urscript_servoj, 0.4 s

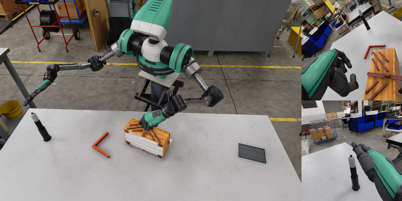R joints 55 40 -11 74 67 -55 26, 715 -331 244, 37 65 -67, 93 -31 20, 29, tips 56 104 74, 26 143 97, 4 153 102, -18 145 98, -40 123 85. L joints 53 61 -22 99 94 -73 -23, 550 271 243, 11 -18 -98, -67 71 -21, 8, tips 18 -31 107, 18 -64 108, 7 -44 74, -10 -41 66, -21 -39 59. Torso joints 206. Base. Camera 1087 646 1053, -60 -40 -69, -54 84 -1
servoj([0.9599, 0.6979, -0.1998, 1.2876, 1.1614, -0.9515, 0.4514]) # right
rq_move(178) # right
set_thumb([0.056, 0.104, 0.074]) # right
set_index([0.026, 0.143, 0.097]) # right
set_middle([0.004, 0.153, 0.102]) # right
set_ring([-0.018, 0.145, 0.098]) # right
set_little([-0.040, 0.123, 0.085]) # right
servoj([0.9333, 1.0636, -0.3814, 1.7314, 1.6352, -1.2780, -0.3978]) # left
rq_move(234) # left
set_thumb([0.018, -0.031, 0.107]) # left
set_index([0.018, -0.064, 0.108]) # left
set_middle([0.007, -0.044, 0.074]) # left
set_ring([-0.010, -0.041, 0.066]) # left
set_little([-0.021, -0.039, 0.059]) # left
set_torso([0.206])
set_base([0.000, 0.000, 0.0000])

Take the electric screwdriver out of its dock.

servoj([0.9584, 0.5126, -0.0667, 1.0187, 1.3115, -0.7096, 0.3963]) # right
set_index([0.027, 0.142, 0.098]) # right
servoj([0.9502, 1.1179, -0.3989, 1.8510, 1.2533, -1.1009, 0.0309]) # left
set_thumb([0.018, -0.030, 0.107]) # left
set_index([0.018, -0.063, 0.107]) # left
set_ring([-0.010, -0.041, 0.065]) # left
set_base([0.000, 0.000, -0.0002])
